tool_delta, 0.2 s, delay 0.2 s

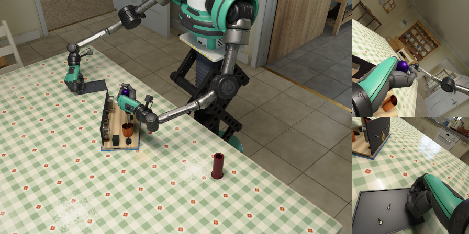R -487 1070 1510, 27 96 -11, -26 -4 -97, 2, tips 18 35 107, 18 60 108, 7 44 74, -10 40 66, -21 39 60. L -212 871 1267, -6 -8 100, 99 13 7, 0, tips 35 -64 103, 20 -37 69, 6 -36 69, -9 -31 64, -22 -30 63. Base. Camera 1069, 0 63 77, 100 1 0

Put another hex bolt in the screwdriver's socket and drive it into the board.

R500500500500500500498t500505500i501491500m500500500r500500500l500500500 L500500500500500500500t499499500i501492485m499493489r498490490l500491485
